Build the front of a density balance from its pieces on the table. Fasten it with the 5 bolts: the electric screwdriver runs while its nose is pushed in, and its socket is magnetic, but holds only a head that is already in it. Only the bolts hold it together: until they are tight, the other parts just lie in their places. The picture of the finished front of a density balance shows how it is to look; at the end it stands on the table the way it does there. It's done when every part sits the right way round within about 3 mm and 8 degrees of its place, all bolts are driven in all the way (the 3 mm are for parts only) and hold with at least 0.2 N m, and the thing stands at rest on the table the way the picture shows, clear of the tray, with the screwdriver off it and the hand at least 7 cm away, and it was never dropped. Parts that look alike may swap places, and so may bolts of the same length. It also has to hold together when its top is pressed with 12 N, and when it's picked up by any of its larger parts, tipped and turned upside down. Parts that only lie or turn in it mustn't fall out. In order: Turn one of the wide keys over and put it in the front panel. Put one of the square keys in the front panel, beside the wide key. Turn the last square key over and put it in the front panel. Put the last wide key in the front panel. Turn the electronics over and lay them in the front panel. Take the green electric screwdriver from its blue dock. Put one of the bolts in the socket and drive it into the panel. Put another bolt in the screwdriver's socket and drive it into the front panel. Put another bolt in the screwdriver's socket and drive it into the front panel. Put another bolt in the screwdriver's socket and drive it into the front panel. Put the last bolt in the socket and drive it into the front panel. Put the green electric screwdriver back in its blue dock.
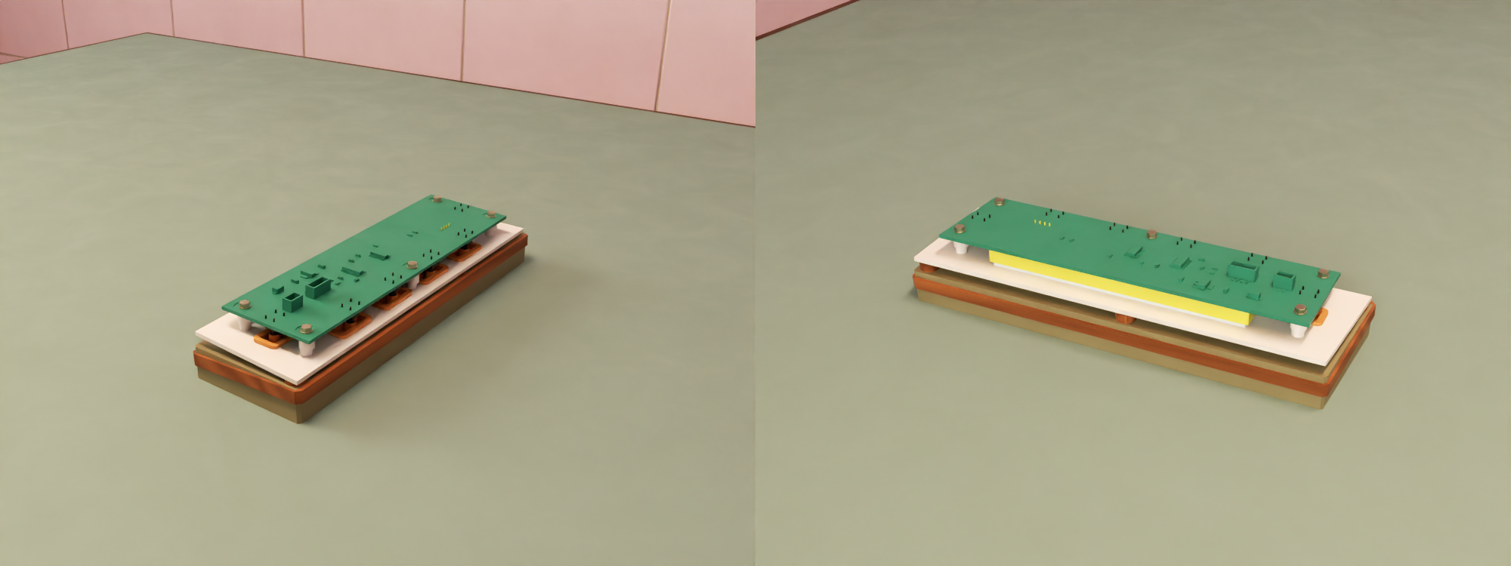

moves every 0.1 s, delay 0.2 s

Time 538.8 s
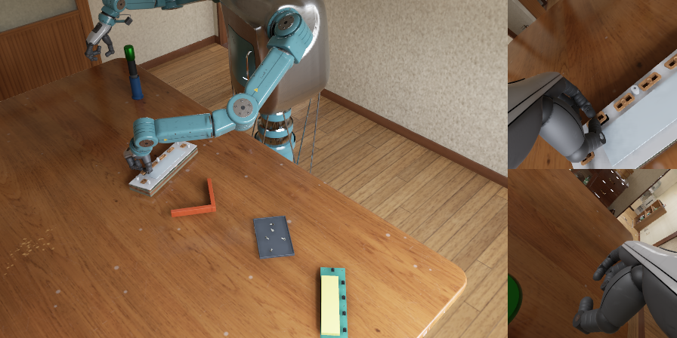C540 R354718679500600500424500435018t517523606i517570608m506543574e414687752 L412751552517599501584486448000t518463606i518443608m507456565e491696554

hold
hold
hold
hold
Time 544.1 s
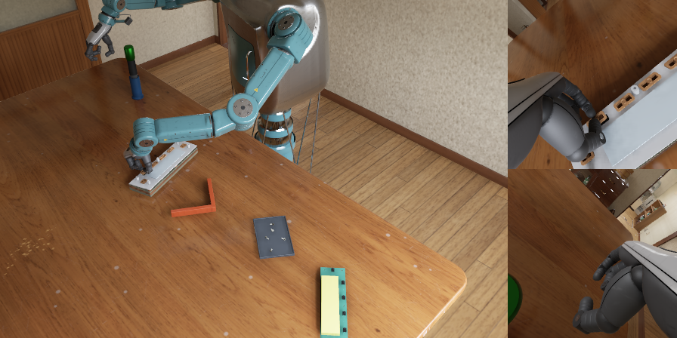C540 R354718679500600500424500435018t517523606i517570608m506543574e414687752 L412751552517599501584486448000t518463607i519443608m507456565e491696554

L500501500
hold
L500501500
L500501500
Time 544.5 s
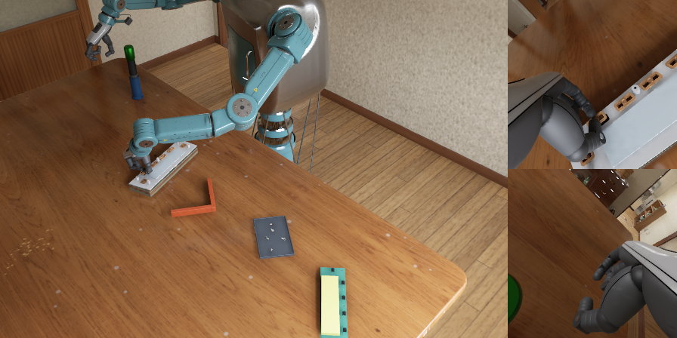C540 R354718679500600500424500435018t517523606i517570608m506543574e414687752 L412752552517599501584486448000t518463607i519443608m507456565e491696555

hold
L499502501
L498502500
Lt501497498i500503499
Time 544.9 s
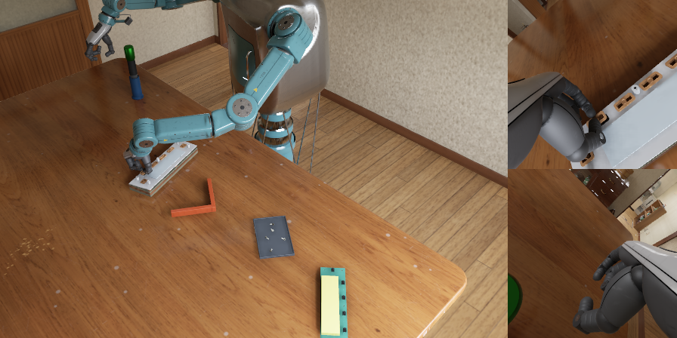C540 R354718679500600500424500435018t517523606i517570608m506543574e414687752 L412752552517599501584486448000t518463607i519443608m507456565e491696555

L500501499
L502501498
L503501498
L503502500
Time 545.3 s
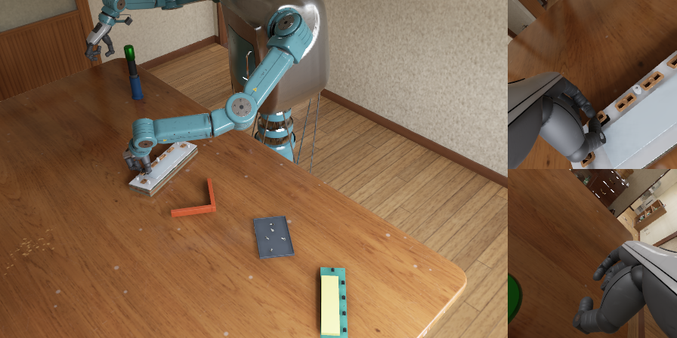C540 R354718679500600500424500435018t517523606i517570608m506543574e414687752 L412752552517599501584486448000t518463606i519443608m507456565e490696555

hold
L501502502
L500501502
L499501502
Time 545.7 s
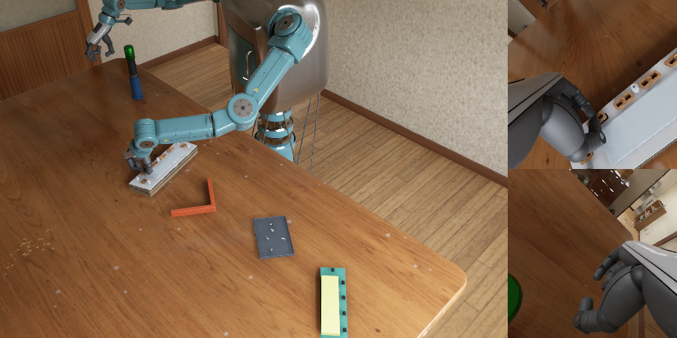C540 R354718679500600500424500435018t517523606i517570608m506543574e414687752 L412752552516599501584487448000t518463606i518443608m507456565e491697555

L498501501
L497501501
L498501500
L500501499
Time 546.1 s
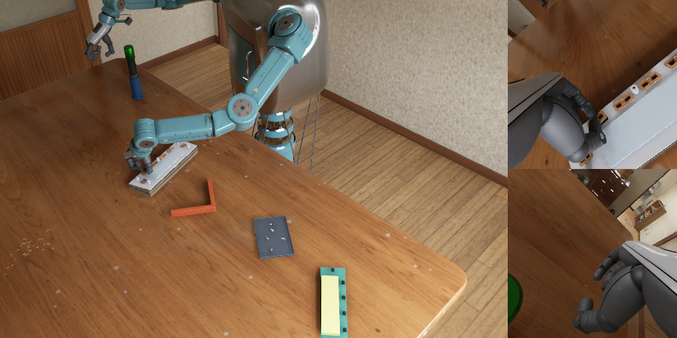C540 R355718679500600500424500435018t517523606i517570608m506543574e414687752 L412752552517599501584486448000t518463606i519444608m507456565e491697555

hold
L501501499
Lt500497499
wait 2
Le495514514
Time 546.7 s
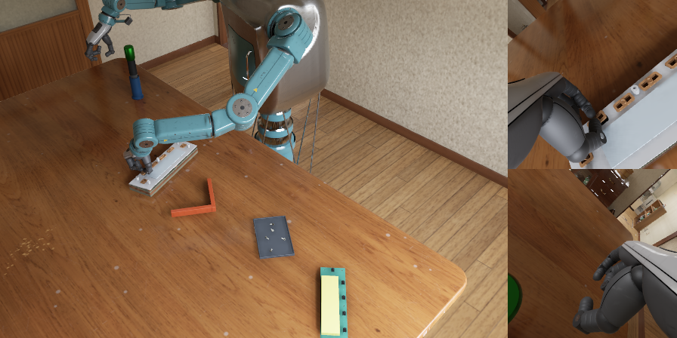C540 R354718679500600500424500435018t517523606i517570608m506543574e414687752 L412752552517599501584487448000t518463606i519443608m507456565e491697555

hold
Li501503498
hold
hold
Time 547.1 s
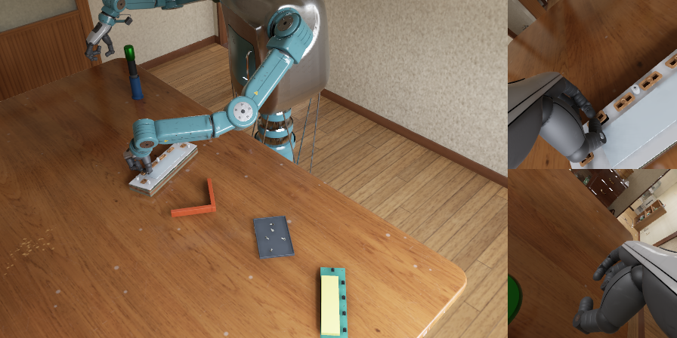C540 R354718679500600500424500435018t517523606i517570608m506543574e414686752 L412752552516599502584487448000t518463606i518443608m507456565e490700558

Lt499497499
hold
hold
hold
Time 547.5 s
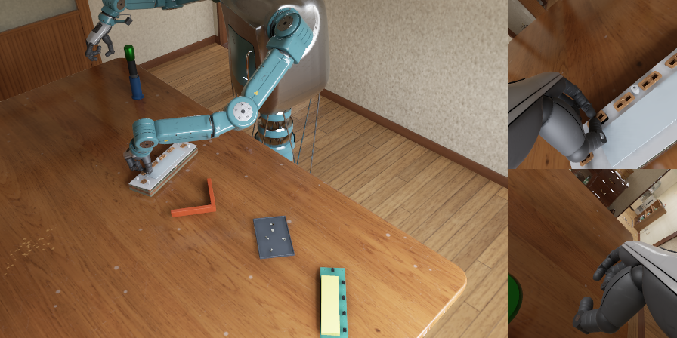C540 R354718679500600500424500435018t517523606i517570608m506543574e414687752 L412752552517599501584486448000t518463606i519443607m507456565e490700558

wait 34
Lt499498500
hold
hold
hold
